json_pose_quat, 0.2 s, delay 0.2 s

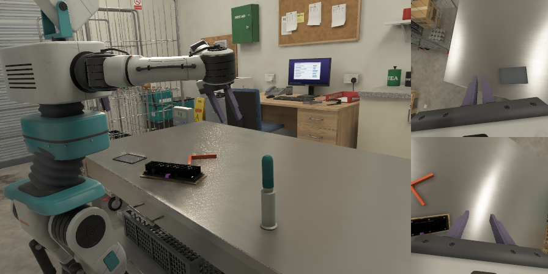R 471 -367 251, 31 -22 -92, -8 -97 21, 62. L 470 369 251, 31 23 -92, 8 -97 -21, 12. Base. Camera -490 -983 472, 77 59 -25, 59 -80 -6
{"right": {"position": [0.471, -0.367, 0.251], "rotation": [0.110, 0.980, -0.025, 0.161], "gripper": 0.062}, "left": {"position": [0.470, 0.369, 0.251], "rotation": [0.111, -0.981, -0.024, -0.159], "gripper": 0.012}, "base": [0.000, 0.000, 0.000]}

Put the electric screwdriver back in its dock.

{"done": true}
